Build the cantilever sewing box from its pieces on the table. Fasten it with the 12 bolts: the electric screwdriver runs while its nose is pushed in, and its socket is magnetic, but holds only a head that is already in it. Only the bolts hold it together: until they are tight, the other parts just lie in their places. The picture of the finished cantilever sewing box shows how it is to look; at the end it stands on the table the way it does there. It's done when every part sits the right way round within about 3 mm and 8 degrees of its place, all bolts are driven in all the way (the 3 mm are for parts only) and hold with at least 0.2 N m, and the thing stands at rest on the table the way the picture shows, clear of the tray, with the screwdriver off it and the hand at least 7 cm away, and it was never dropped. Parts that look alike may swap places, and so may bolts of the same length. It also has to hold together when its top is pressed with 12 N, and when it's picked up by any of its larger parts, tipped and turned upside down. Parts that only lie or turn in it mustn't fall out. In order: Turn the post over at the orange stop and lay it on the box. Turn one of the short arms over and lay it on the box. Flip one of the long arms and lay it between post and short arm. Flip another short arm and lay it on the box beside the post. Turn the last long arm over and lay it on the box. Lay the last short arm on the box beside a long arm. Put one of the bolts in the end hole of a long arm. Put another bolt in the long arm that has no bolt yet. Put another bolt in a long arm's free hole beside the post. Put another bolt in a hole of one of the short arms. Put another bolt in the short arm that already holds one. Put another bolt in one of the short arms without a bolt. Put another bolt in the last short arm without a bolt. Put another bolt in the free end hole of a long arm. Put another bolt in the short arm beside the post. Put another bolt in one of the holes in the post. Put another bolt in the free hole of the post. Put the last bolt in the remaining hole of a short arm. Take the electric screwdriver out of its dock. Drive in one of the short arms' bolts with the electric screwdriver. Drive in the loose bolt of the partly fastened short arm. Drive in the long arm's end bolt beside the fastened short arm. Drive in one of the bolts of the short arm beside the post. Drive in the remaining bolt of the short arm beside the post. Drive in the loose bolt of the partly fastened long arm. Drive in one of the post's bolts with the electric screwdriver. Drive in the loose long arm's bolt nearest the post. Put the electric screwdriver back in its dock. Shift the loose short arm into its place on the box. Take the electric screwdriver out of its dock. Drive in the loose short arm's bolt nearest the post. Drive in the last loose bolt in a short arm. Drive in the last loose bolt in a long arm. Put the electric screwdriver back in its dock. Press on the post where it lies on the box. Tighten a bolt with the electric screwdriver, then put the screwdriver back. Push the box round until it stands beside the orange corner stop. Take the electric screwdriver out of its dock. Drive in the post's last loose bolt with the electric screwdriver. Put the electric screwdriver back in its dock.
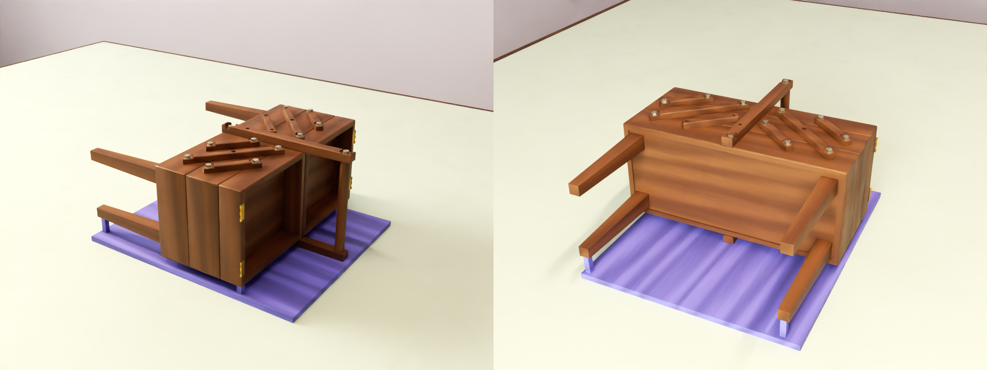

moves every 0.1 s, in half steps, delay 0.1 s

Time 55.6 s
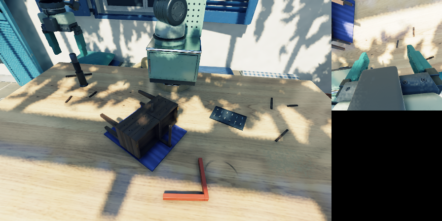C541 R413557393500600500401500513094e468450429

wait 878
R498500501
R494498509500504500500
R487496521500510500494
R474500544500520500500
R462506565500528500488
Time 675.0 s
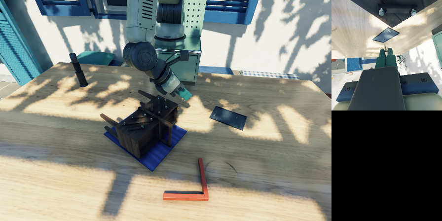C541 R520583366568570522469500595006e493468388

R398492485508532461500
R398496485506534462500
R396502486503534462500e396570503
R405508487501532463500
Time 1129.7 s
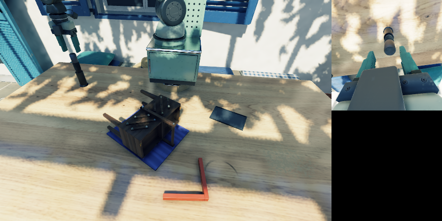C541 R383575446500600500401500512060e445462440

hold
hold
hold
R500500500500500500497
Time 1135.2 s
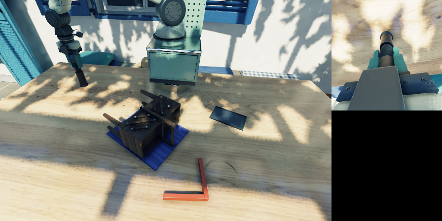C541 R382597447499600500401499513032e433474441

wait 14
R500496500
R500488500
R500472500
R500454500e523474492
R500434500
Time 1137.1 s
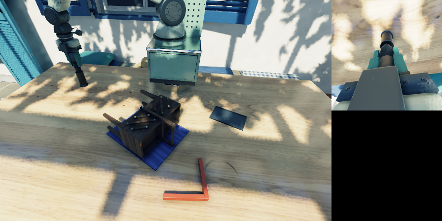C541 R382593447500600500401500513032e434473441

R500422500
R500416500
R506414494500498500500
R520422479500492500500
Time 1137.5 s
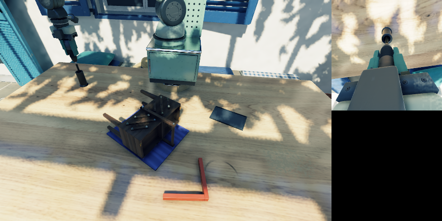C541 R382577447500600500401500513032e442465440

R537432465500488500500
R556444450500482500500
R569458441500478500500
R576468434500476500500
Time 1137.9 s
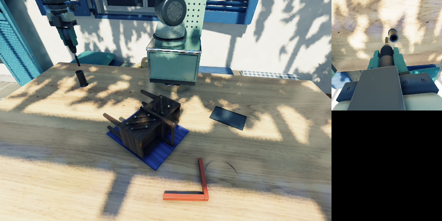C541 R391564439499600500400500503032e453456439

R579472432500478500500
R578476430500476500500
R577478431499476498500
R577480431501476497500
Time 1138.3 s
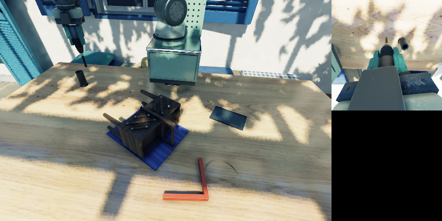C541 R407559425499600500401499486032e467448437

R580482429502476499500
R580484429500476500500
R578484430500476500500
R578486430499476498500
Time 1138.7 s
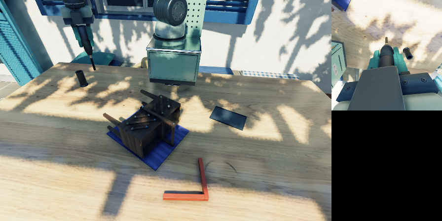C541 R424556411499600500405499469032e478444437

R579488432499476498500
R578488433500476500500
R578488430500476500500
R582490428500476500500
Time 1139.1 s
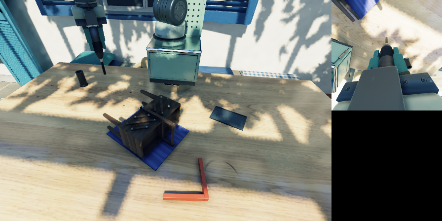C541 R440553396499600500412499453032e486442437

R581492431499476498500
R579494432499476498500
R577496431499476498500
R580500429500476500500
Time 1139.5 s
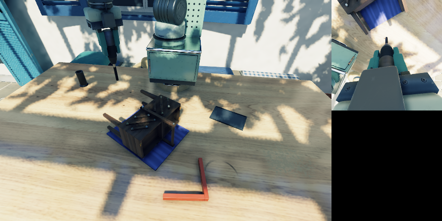C541 R457552382500600500421500439032e491441435

R575504432500476500500
R575508432500476500500
R573512434499478498500
R561516444499482498500
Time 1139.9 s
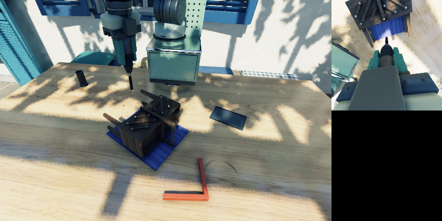C541 R473553368499600500433500426032e493442428

R547522459500486500500
R528520474500490500500
R514514488
R504506495
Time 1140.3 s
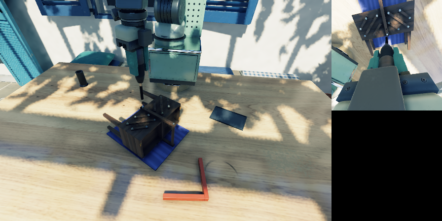C541 R481558360500600500440500420032e493445421

hold
hold
R500498500
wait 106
R512498499
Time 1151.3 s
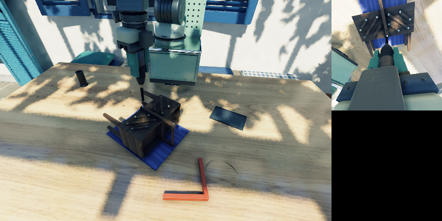C541 R482558360500600500440500420032e493445420

R527498501
R552498501
R570498503
R583500504
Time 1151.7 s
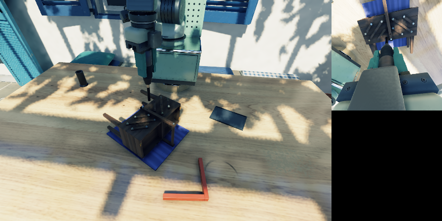C541 R489558360500600500440500420032e495445420

R585500505500498500500
R565500504
R543500503
R523498502
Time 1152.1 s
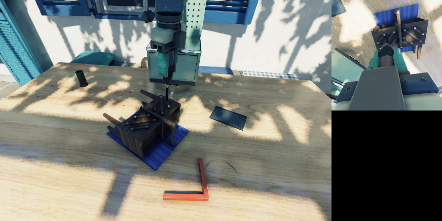C541 R504558361499600500440500420032e501444421

hold
hold
hold
hold
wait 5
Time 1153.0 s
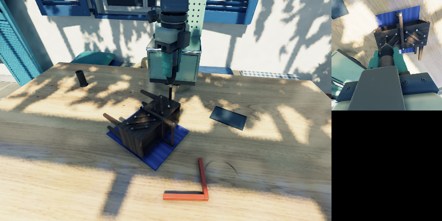C541 R506558361500600500440500420032e501444421

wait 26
R500500500
R498506501
R497516502
R497524502
R498528504
R498524504
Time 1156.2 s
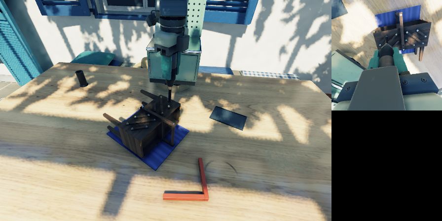C541 R505561362500600500440500420032e501445419

R498516501
R500508500
R500504500
R500502500
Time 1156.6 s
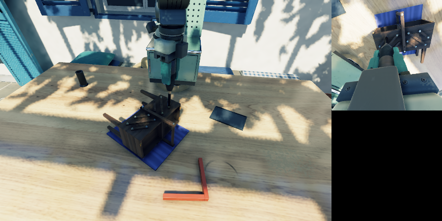C541 R505566362500600500440500420032e501446416

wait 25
R500502500
R500504500
R500506500
R500506500
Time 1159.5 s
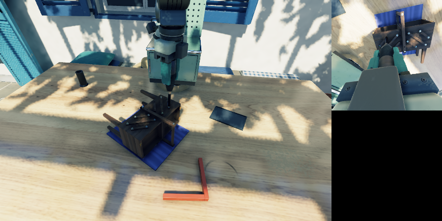C541 R505566362500600500440500420032e501446416

R500506500
R500506500
hold
R500506500
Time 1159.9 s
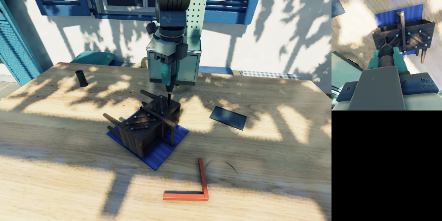C541 R505566362500600500440500420032e501447416

R500506500
hold
R500506500
hold
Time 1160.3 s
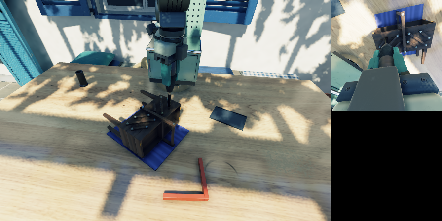C541 R505567362500600500440500420032e501447416

hold
hold
hold
hold
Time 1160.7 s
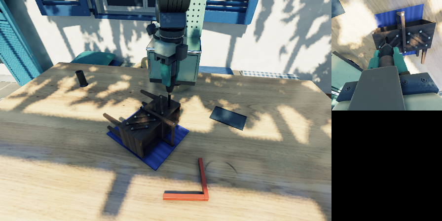C541 R505567362500600500440500420032e501447415

hold
hold
hold
hold
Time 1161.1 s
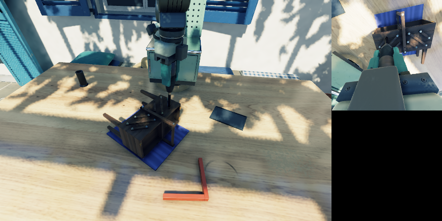C541 R505567362500600500440500420032e501447415

hold
R500506500
hold
hold
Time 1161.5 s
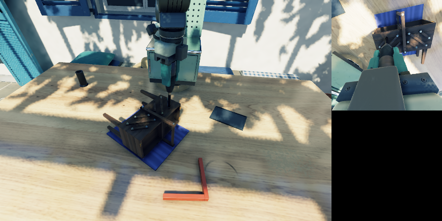C541 R505567362500600500440500420032e501447415

R500506500
hold
R500508500
hold
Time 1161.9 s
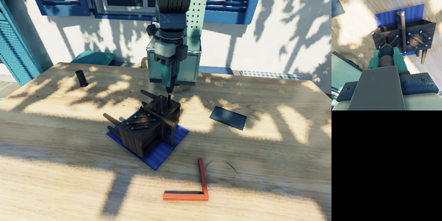C541 R505567362500600500440500420032e501447415

hold
hold
hold
R500506500
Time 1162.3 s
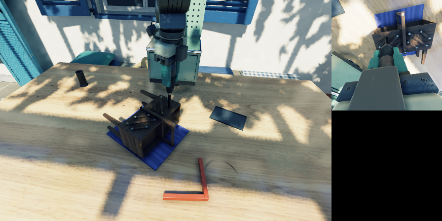C541 R505568362500600500440500420032e501447415

R500508500
hold
hold
hold
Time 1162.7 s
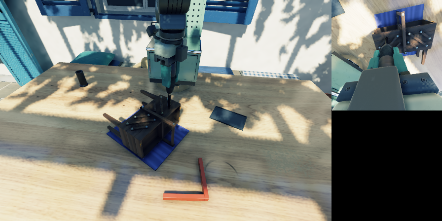C541 R505568362500600500440500420032e501447415

hold
R500508500
hold
hold
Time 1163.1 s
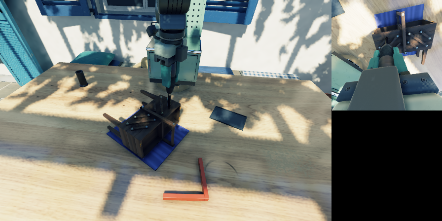C541 R505568362500600500440500420032e501447415

hold
hold
hold
R498508501
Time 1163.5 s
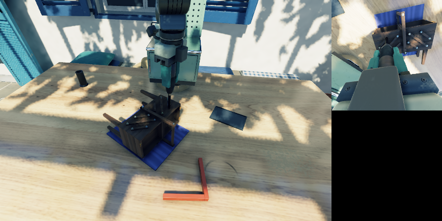C541 R505568362500600500440500420032e501447414

hold
hold
hold
R500508500
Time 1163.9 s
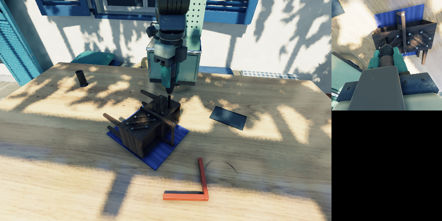C541 R505568362500600500440500420032e500447414

hold
hold
hold
hold
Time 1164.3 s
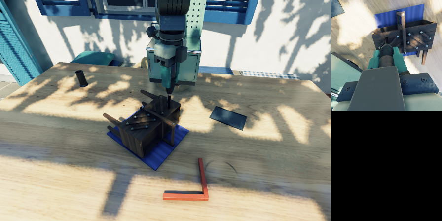C541 R505568362500600500440500420032e500447414

hold
hold
R500508500
hold
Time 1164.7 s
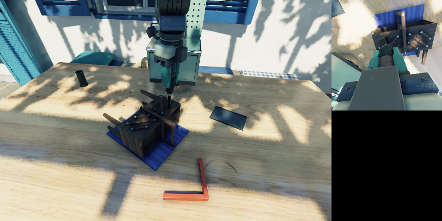C541 R505568362500600500440500420032e500447414

hold
hold
hold
hold
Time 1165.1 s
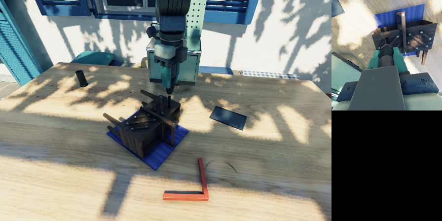C541 R505569362500600500441500420032e500447414

hold
hold
hold
hold
